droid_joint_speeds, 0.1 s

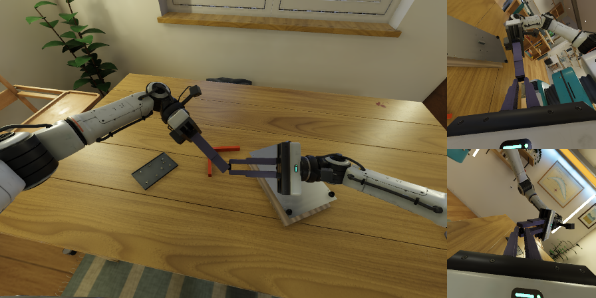R joints 48 49 -78 93 -11 47 -151, 421 -13 959, -1 100 0, 82 0 57, 16. L joints 68 25 -76 62 -44 91 -33, 421 12 960, -58 -70 -41, -58 0 82, 17. Torso joints 385. Base. Camera 147 3 1351, 65 2 -76, 4 -100 0

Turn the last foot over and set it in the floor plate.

[0.00, 0.00, 0.00, 0.00, 0.00, 0.00, 0.00, 0.90, 0.00, 0.00, 0.00, 0.00, 0.00, 0.00, 0.00, 0.76, 0.000, 0.000, 0.000, 0.00]
